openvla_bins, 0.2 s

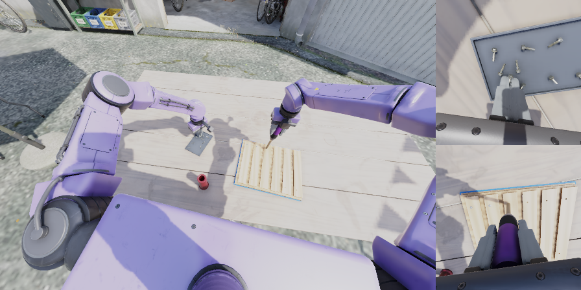R 262 -60 651, 0 51 86, 99 13 -8, 31. L -107 -63 836, -4 47 88, -76 56 -33, 2. Base. Camera 1465, 0 -51 -86

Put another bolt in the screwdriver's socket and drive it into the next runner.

128 129 131 128 128 128 56 128 128 128 128 128 128 0 128 128 128
